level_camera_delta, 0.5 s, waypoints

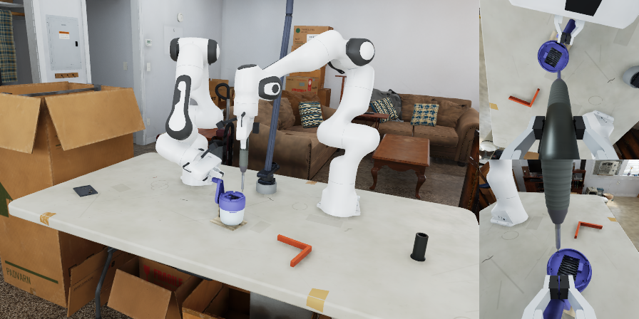R -58 473 1379, 89 34 -29, -31 0 -95, 2. L 31 339 1352, 0 100 0, 14 0 99, 33. Camera 662, 1 28 96, 100 -4 0

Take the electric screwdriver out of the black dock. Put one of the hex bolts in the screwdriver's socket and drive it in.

R500500500500500500504 L499509501500500500487
